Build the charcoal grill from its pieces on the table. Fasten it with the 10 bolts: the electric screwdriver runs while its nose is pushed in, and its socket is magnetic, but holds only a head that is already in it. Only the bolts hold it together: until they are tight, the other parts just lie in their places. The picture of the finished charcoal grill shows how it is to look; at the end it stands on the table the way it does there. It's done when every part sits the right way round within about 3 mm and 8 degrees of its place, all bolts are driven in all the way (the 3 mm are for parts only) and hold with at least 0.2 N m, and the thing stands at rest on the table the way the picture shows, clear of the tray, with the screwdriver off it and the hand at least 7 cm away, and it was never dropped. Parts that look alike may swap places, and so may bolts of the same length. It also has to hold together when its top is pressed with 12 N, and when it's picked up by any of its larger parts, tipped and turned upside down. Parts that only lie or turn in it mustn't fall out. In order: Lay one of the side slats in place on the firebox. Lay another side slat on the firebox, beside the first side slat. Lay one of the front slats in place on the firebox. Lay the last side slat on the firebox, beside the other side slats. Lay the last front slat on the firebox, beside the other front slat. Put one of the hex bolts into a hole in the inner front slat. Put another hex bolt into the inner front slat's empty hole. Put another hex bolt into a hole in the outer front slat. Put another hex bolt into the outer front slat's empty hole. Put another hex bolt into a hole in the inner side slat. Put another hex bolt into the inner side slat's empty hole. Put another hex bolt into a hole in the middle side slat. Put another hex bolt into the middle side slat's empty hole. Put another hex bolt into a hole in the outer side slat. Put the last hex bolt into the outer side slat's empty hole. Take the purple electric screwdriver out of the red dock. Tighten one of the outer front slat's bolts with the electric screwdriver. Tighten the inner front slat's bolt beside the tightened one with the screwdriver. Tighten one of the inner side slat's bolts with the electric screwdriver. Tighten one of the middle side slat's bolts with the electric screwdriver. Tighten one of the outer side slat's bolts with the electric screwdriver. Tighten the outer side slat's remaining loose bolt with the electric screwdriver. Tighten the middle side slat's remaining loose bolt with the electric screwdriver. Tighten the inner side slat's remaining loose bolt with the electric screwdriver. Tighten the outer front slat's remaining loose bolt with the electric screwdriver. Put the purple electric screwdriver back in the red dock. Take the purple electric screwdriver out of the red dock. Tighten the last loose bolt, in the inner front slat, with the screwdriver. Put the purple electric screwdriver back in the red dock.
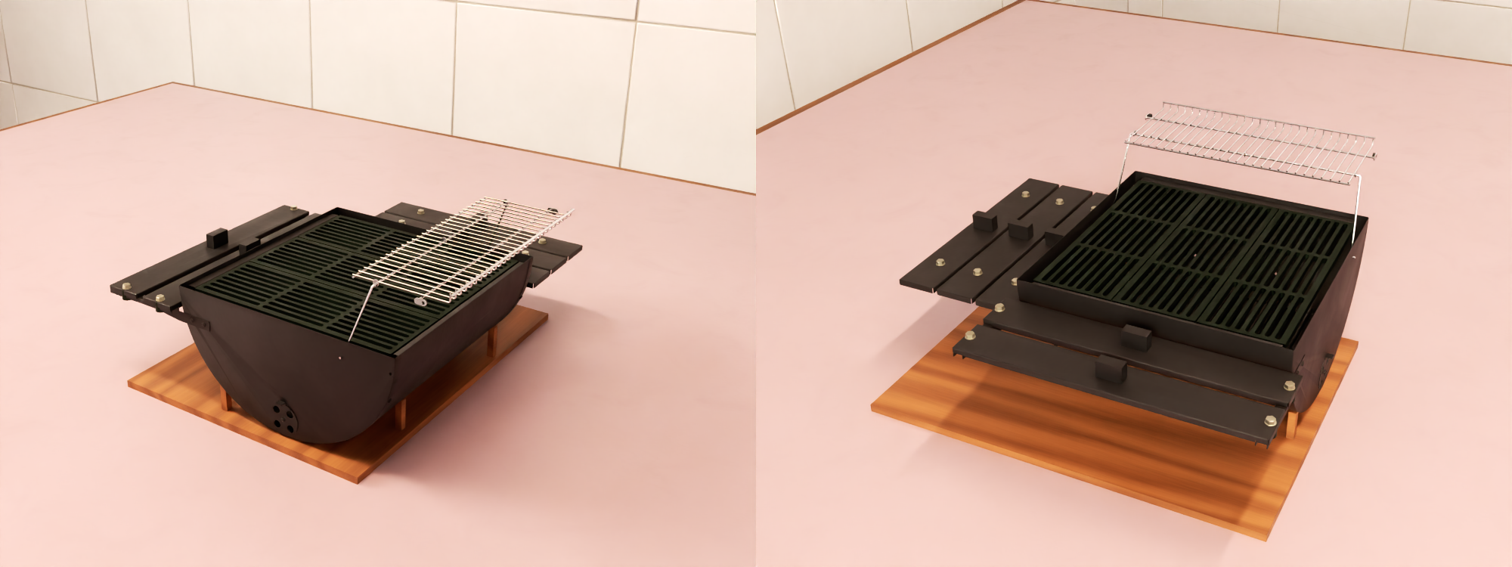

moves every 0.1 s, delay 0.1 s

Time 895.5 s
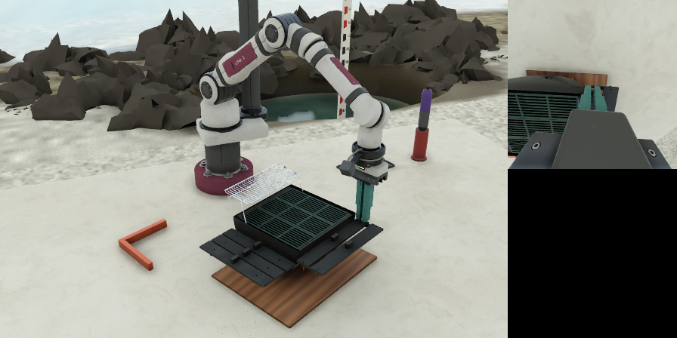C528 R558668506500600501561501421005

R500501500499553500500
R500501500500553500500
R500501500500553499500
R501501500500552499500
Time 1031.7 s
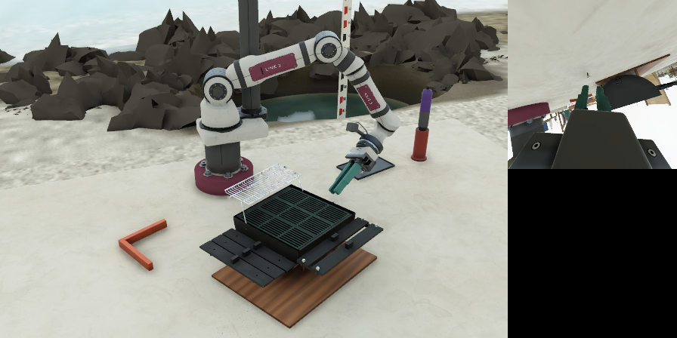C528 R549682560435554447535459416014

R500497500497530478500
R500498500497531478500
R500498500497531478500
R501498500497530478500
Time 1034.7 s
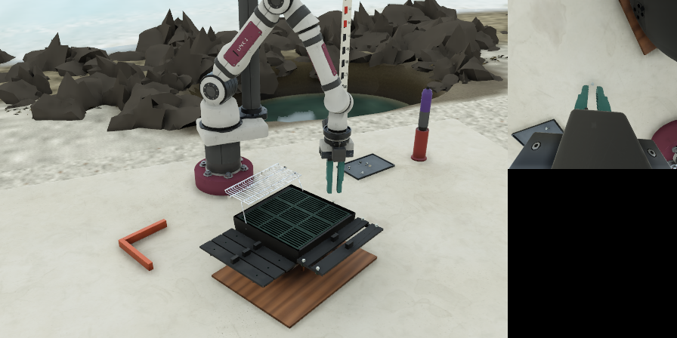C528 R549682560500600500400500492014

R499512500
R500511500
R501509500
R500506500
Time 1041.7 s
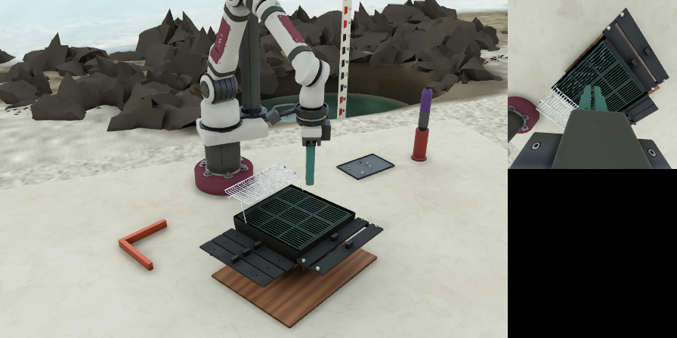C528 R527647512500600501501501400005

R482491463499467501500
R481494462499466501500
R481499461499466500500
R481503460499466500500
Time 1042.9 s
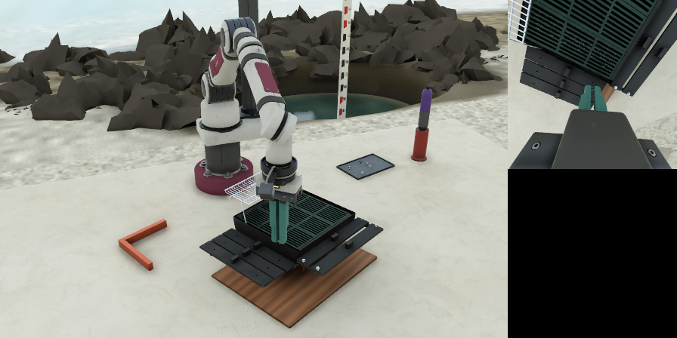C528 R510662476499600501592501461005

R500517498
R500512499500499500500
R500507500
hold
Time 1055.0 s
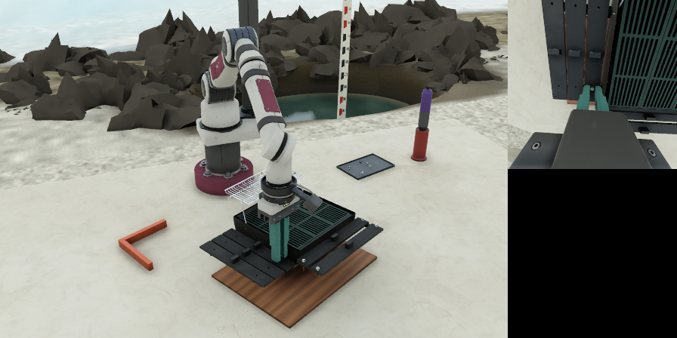C528 R510670475500600500572500569009

R502472503498499500500
R503466507498497501500
R508470518500492502500
R514479530503487504500
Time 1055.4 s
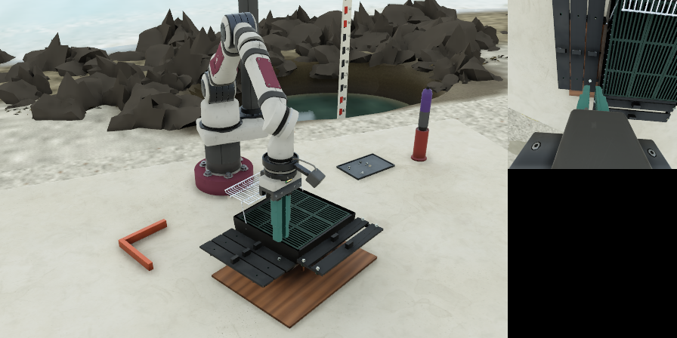C528 R511657478499600497570503572009

R518494538505484506500
R520507541507482507500
R522513542508481506500
R523513542507480506503
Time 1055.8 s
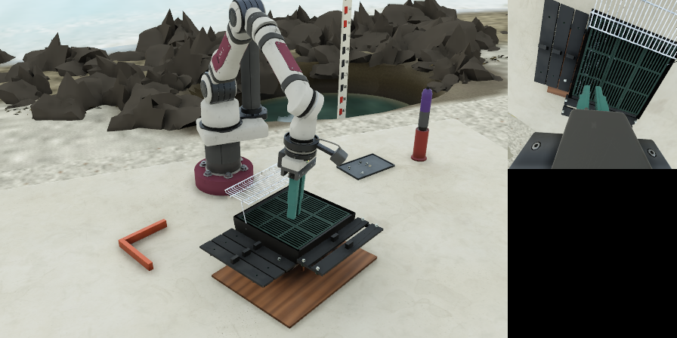C528 R519656494490600502549503587009

R524508543506480505500
R525504545506480504500
R525504545506480503500
R526504544505480502500
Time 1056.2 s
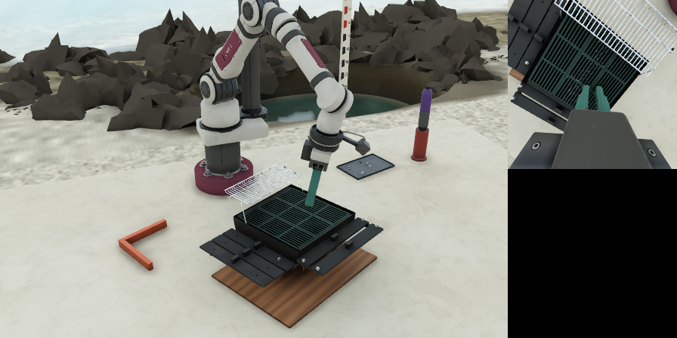C528 R530659513482598505521498598012

R524505545505480502500
R521507546506481502500
R519510546506482501500
R518511547506482501500
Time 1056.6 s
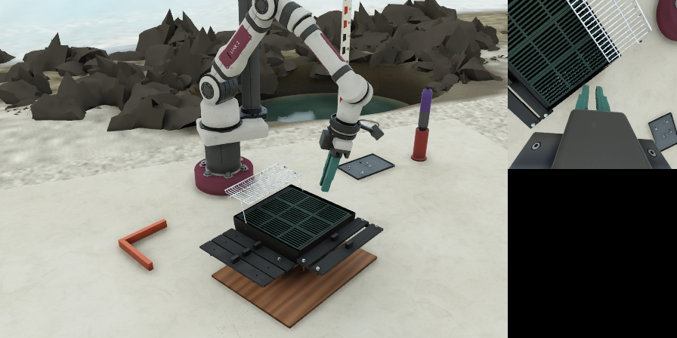C528 R540661532476597506492492599012

R518512547505482501500
R518513546505482500500
R518514546505483499500
R518515547504483498500
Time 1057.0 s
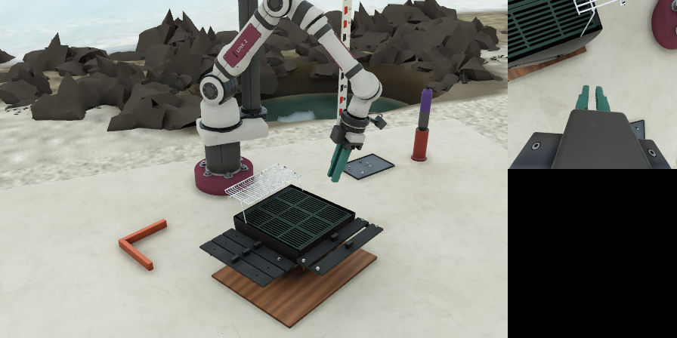C528 R547667552474596504465486593012

R518516546504482498500
R517517545503481498500
R517517546502480497500
R516516546502479496500
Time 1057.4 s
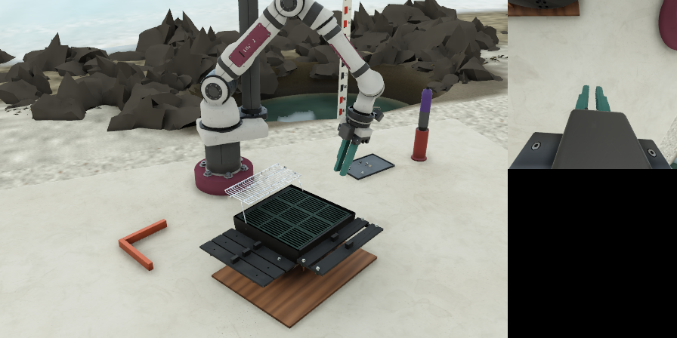C528 R555673572475597500441485579012

R515514546501478495500
R515512546501478494500
R515511543501478493500
R515510540500478493500
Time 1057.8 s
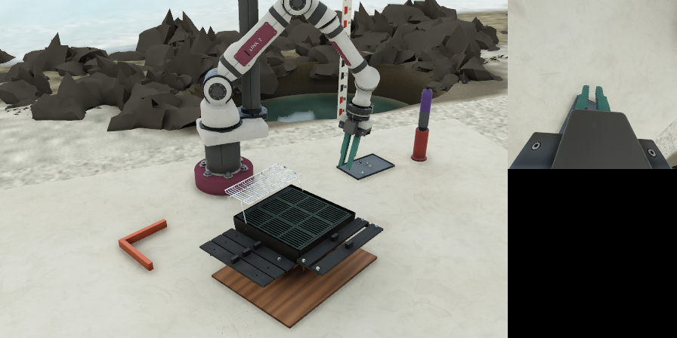C528 R561679592483598493417490555012

R512509536500479494500
R510509531500479495500
R507509524498480496500
R504509518497482497500
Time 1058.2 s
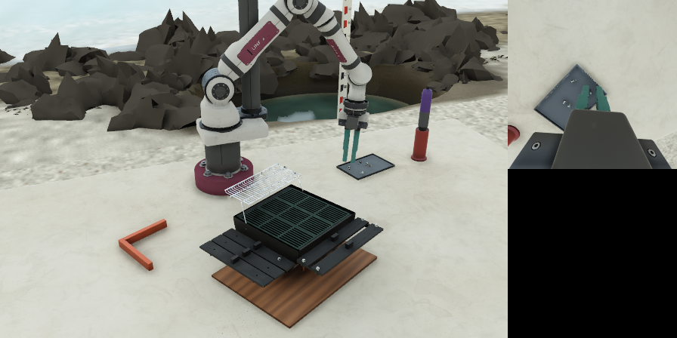C528 R566683606494599487404498526012

R502510510498486498500
R500511503499492499500
R500508501500496500500
hold
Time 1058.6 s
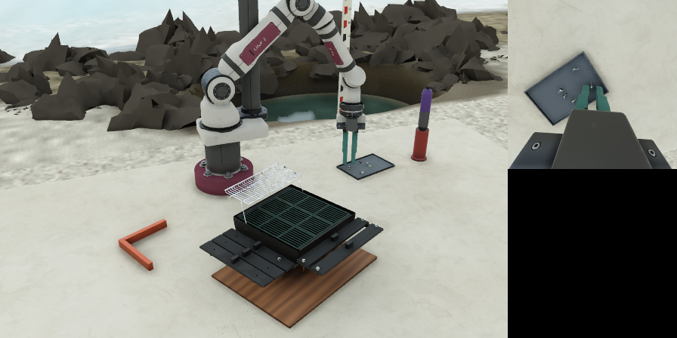C528 R567687610499598482400500509012

hold
hold
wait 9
R500502499
R501506499
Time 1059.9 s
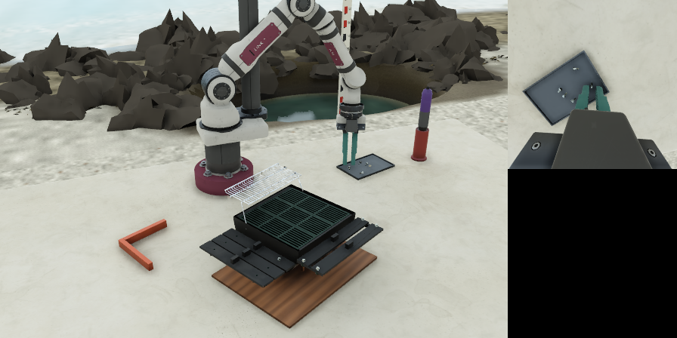C528 R567688610499599483400500508012

R501506500
R501504500
R501503500
hold
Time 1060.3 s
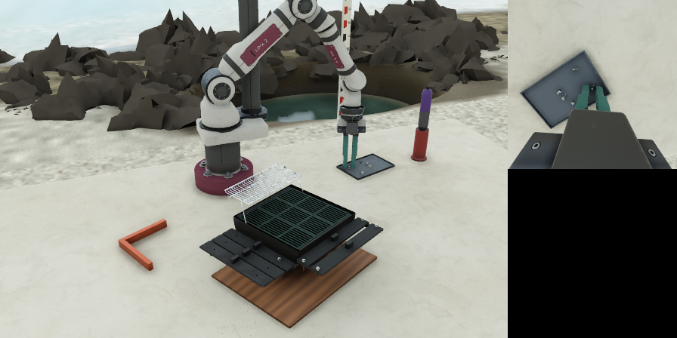C528 R567690610499599483400500508012

hold
R500501500500500499495
hold
hold
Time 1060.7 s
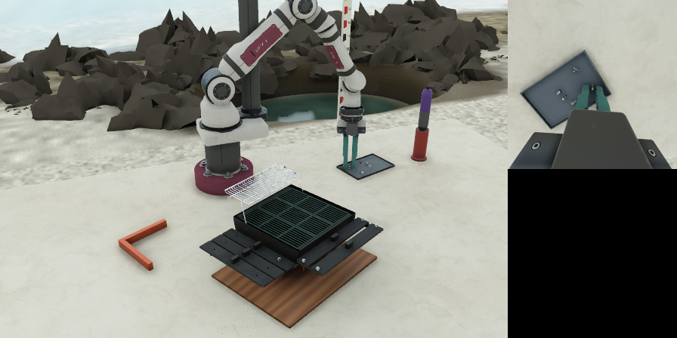C528 R567690609500599483400501508012

hold
R500501500500500500497
hold
hold
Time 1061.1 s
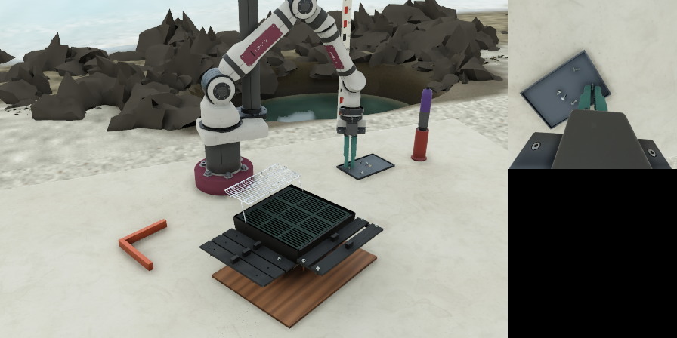C528 R567690610499599483400501508006

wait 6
R500497499499499501500
R500488498499498501500
R498481495498493503500
R495482489496483508500
R492485483495474513500
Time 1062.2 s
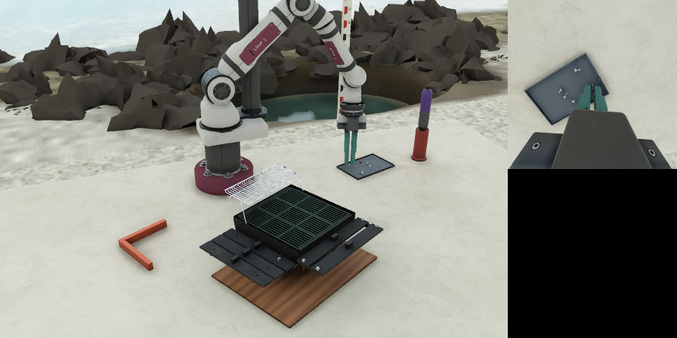C528 R567685608498598481400499503006

R490490479494469517500
R490493476493466520500
R490494475494465522500
R490495475496464524500
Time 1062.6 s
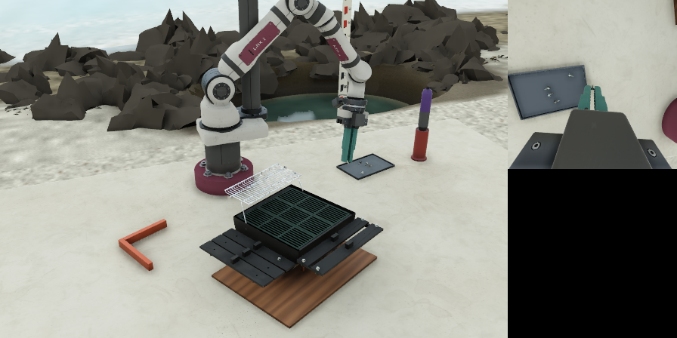C528 R563680600486594470411475461006

R491496475497465526500
R491497474497467527500
R491498473498468527500
R490499473500469528500
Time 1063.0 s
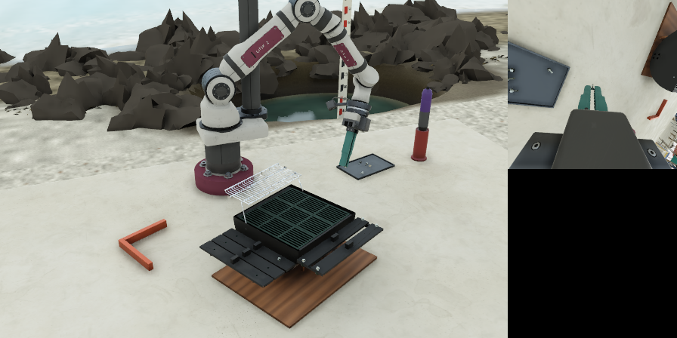C528 R559678589472585455457447427006

R490499474501470530500
R490500475502471532500
R490501474503473533500
R491502474503475532500
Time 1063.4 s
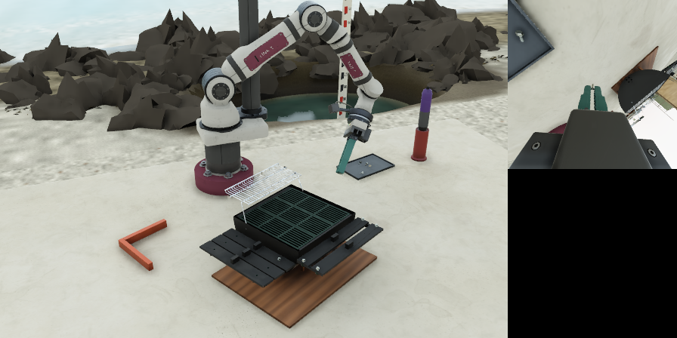C528 R555678577460571442518444419006

R492503475504477532500
R493505477505481531500
R494507479505484528500
R494509482504487524500
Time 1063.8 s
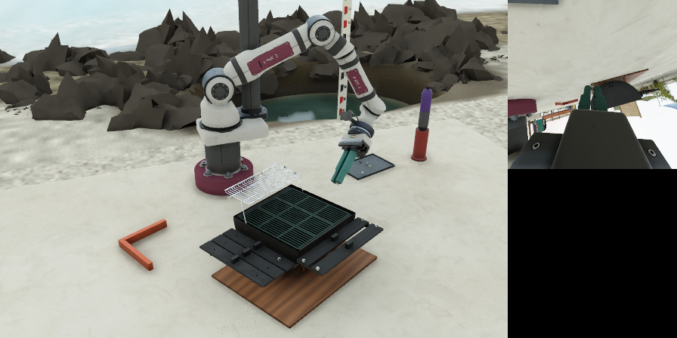C528 R551679567451555432566471430006

R495510486503489520500
R497512490503493514500
R498514494502496507500
R499513497
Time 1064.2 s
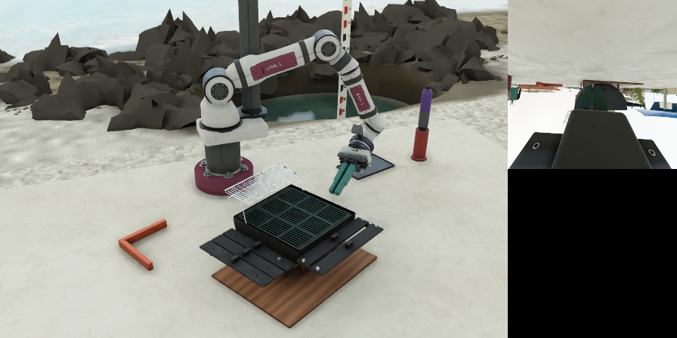C528 R549684560447543427581498441006

R500509499500499500500
R500505500500500500500
R500503501
R500503500
